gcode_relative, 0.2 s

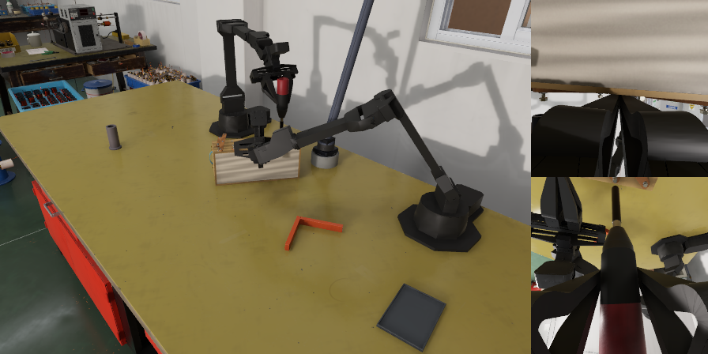R 212 -16 284, 23 71 -67, -95 31 0, 35. L 272 -65 135, -57 -76 -31, 80 -60 -1, 0. Camera 1002 781 664, -58 -64 -50, -74 67 1

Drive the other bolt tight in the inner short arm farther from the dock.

T1 G91 G1 X-0.6 Y-0.7 Z-1.7 A0.1 B0.0 C0.0 S25.4
